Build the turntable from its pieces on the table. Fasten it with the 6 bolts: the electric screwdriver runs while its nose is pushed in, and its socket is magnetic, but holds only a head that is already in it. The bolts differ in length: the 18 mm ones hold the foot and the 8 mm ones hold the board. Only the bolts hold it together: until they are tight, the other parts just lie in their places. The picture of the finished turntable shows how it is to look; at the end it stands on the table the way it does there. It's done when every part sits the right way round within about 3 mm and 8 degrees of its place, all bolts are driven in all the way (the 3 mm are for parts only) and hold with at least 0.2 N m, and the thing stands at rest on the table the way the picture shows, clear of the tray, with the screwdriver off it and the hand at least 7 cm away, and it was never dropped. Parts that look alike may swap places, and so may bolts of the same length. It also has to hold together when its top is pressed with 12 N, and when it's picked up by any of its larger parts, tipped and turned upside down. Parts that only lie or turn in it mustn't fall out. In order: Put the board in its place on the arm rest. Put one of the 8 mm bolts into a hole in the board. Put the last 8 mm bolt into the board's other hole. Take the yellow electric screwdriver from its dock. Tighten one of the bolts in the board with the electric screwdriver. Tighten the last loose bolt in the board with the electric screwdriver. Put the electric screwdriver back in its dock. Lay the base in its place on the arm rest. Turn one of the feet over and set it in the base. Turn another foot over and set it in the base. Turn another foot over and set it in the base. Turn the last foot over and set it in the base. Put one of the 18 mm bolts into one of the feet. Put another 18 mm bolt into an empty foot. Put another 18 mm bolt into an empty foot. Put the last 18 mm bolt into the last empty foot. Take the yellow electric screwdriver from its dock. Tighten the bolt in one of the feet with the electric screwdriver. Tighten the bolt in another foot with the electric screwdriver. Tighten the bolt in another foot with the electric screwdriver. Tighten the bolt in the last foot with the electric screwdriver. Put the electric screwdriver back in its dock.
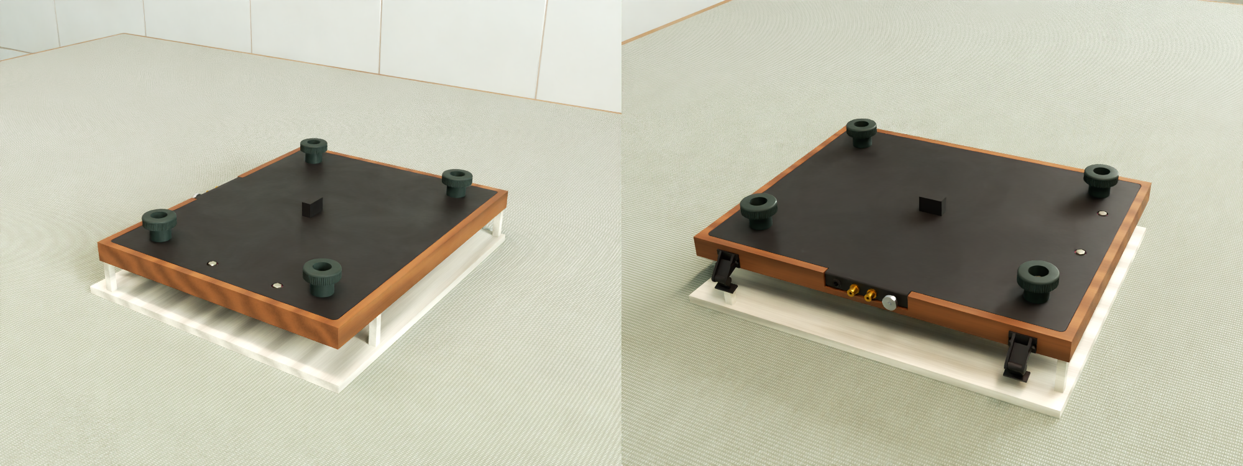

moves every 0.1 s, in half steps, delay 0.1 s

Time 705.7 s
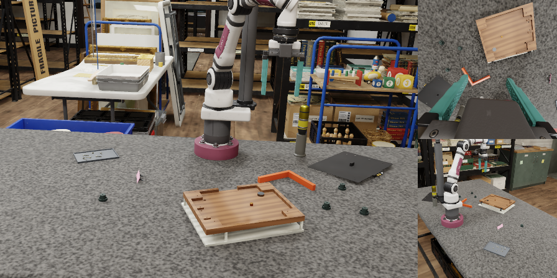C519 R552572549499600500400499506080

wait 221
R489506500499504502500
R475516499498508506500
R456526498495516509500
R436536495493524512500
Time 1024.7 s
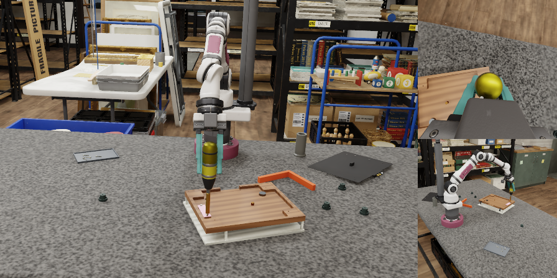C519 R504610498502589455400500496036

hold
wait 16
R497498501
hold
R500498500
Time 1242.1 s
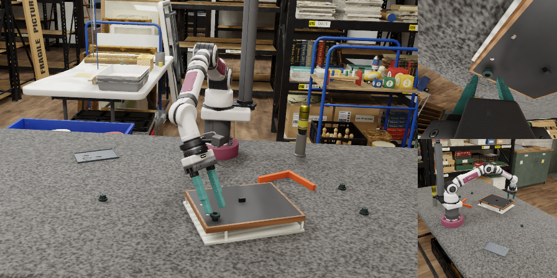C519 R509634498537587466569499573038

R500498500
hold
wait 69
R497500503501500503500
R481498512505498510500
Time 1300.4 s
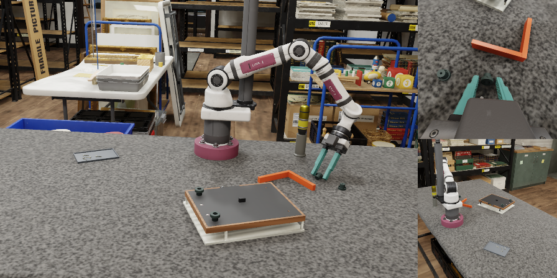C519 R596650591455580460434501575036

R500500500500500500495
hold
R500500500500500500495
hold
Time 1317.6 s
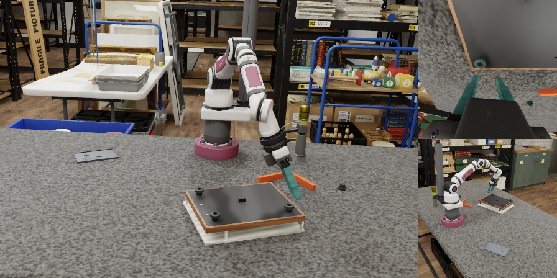C519 R563633519542591494491510599037

R545496551480486529500
R546498554482486530500
R546500554482488530500
R542500548486488527500
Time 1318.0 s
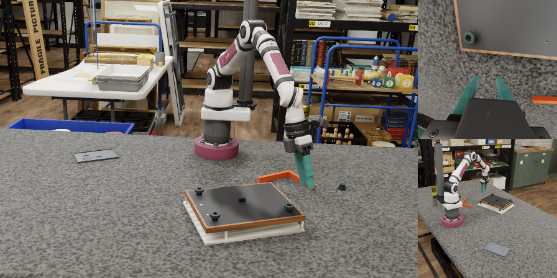C519 R573632530523596483477522595037

R538500542488488525500
R537502544488490525500
R540502547487490527500
R542504548489488530500
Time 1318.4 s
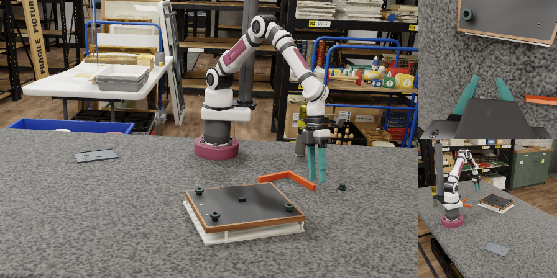C519 R581631540506596474465527590037

R545504549488486532500
R546504554485486533500
R546504554485488533500
R546506554490488532500
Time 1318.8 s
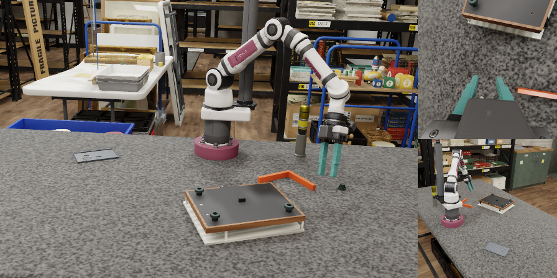C519 R591631551486592463450526583037

R546508554492488533500
R548510555492488533500
R550512555492488533500
R550512555491488535500
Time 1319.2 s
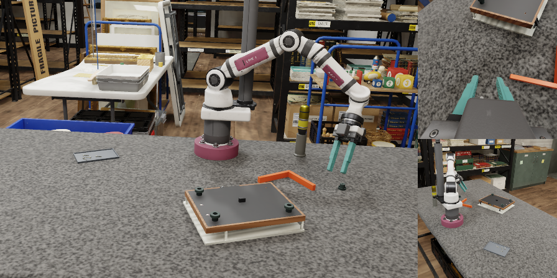C519 R602632563467583454437517576037

R548514553491488535500
R544518547494490532500
R536522539496492528500
R520532525497496520500
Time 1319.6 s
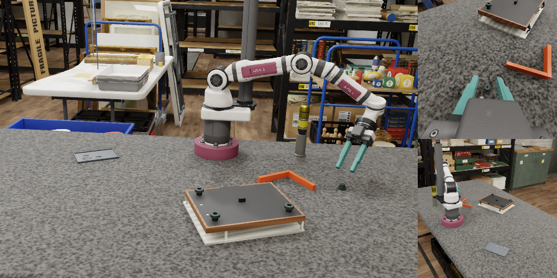C519 R612635574452569446429505570037

R503536508498498510500
R496526499
hold
hold
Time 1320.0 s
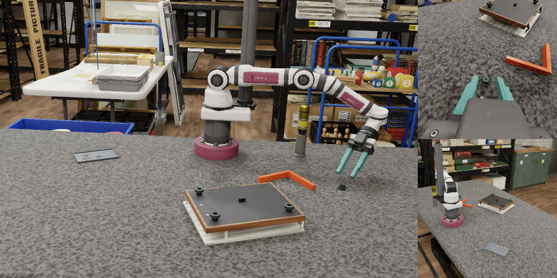C519 R613640576448565445428501569037

hold
hold
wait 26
R500510496
R495526492
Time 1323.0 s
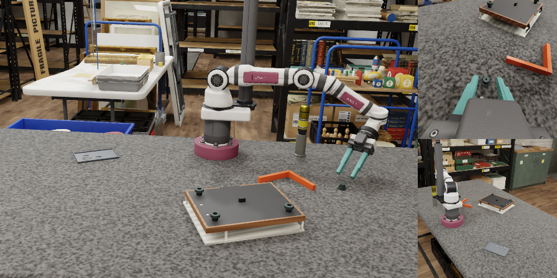C519 R613641575448565445428501569037

R492530488
R493526489
R495520492
R494516493
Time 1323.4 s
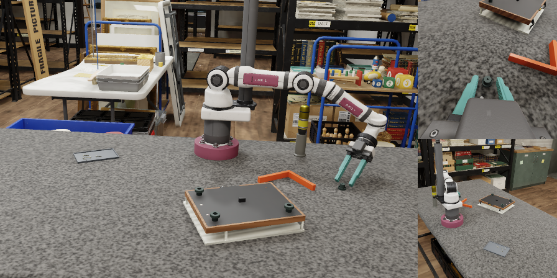C519 R612647573448565445428501569037

R496512494
R498510495
R499506497
hold
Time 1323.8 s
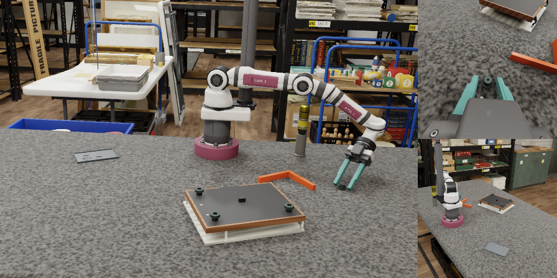C519 R611649572448565445428501569037

hold
R500500500500500500495
hold
hold
R500500500500500500505
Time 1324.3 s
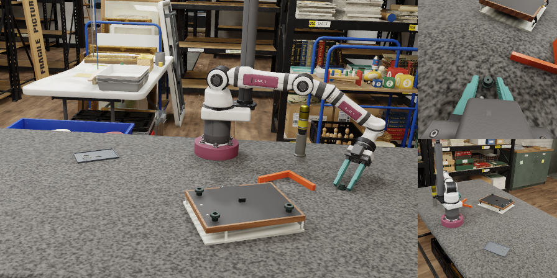C519 R611649572448565445428501569032

R500500500500500500505
R500500500500500500505
R500500500500500500505
R500500500500500500505
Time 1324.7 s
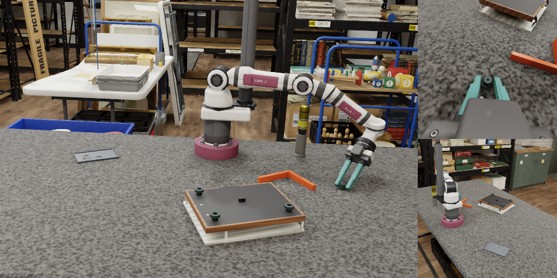C519 R611649572448565445428501569025

R500500500500500500505
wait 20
R500484500
R500466500501500496500
R500462500510500491500
R499468502517500483500
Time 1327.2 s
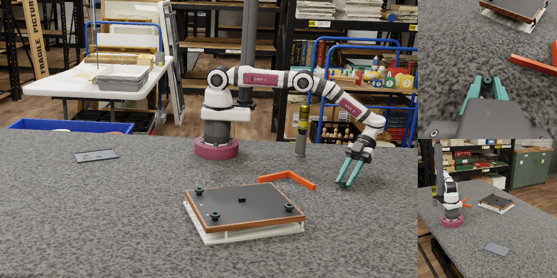C519 R611646572449566445427501569025

R500480504522502476500
R500492506525502473500
R499500504528502472500
R499500504526502471500
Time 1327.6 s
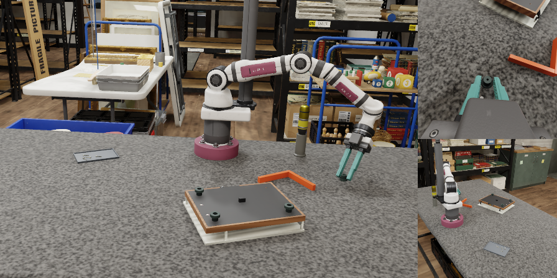C519 R611642573461581456428502569025

R501498503525502473500
R501500503525502473500
R501500503525500473500
R500500504524500475500
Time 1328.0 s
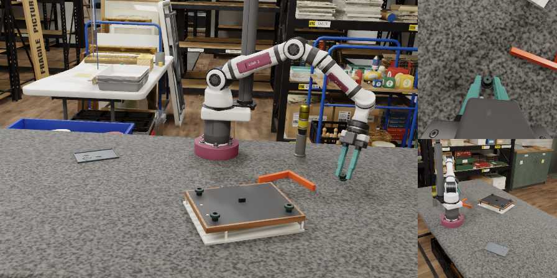C519 R611643573478594473429504571025

R500500504524502475500
R501500503524502475500
R502500501525500473500
R499500502525500473500
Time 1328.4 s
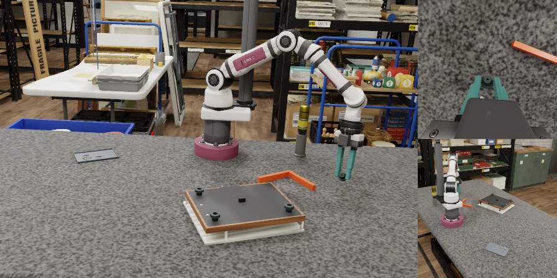C519 R611644574497600491430504572025

R499500502527502474500
R501500503527502474500
R502500505525502473500
R502500505525502473500
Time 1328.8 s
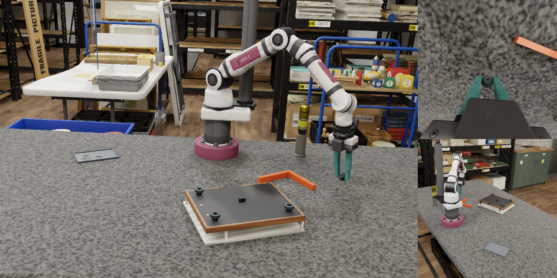C519 R611644575516598511432503573025

R501498503525500473500
R501498503525500473500
R501498503527500474500
R501500503527500474500
